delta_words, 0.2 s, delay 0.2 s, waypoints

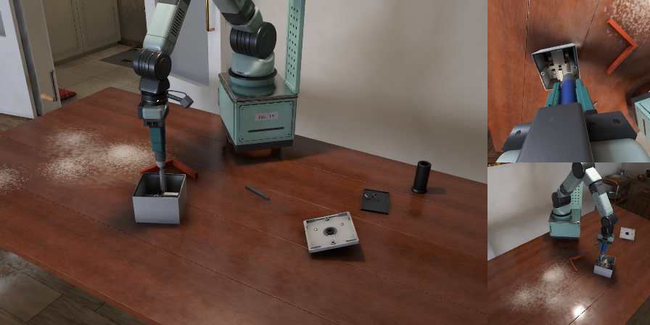R -227 622 1208, 0 100 0, 5 0 100, 29. Camera 820, 0 49 87, 100 -1 0

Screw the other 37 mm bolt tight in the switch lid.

R right 1 down 1 near 1 close 29
